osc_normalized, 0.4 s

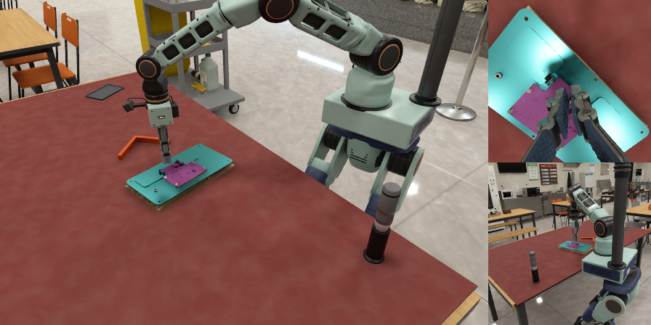R 495 -392 69, 0 0 -100, -54 -84 0, 6. Base. Camera 1048 390 671, -63 -54 -56, -65 76 -1

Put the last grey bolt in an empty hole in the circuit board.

[0.000, 0.000, -0.010, 0.000, 0.000, 0.000, 1.00, 0.000, 0.000, 0.000]
